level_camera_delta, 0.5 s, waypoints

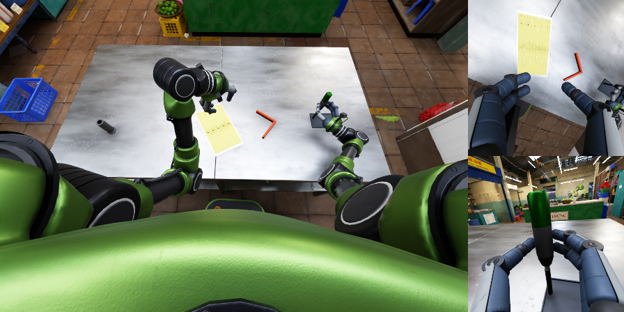R 461 693 549, -22 -3 98, 98 2 22, 23, tips 0 -24 145, 12 16 146, -12 17 146. L -49 480 389, 9 95 30, 88 -21 42, 49, tips 0 34 146, 12 -32 146, -12 -33 147. Base. Camera 1577, 0 93 36, 100 0 0

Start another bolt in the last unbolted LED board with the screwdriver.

R500482500500500499485t500521492i500483493m500483493 L500500500500500500499t500499499i500500500m500500499 B500500500
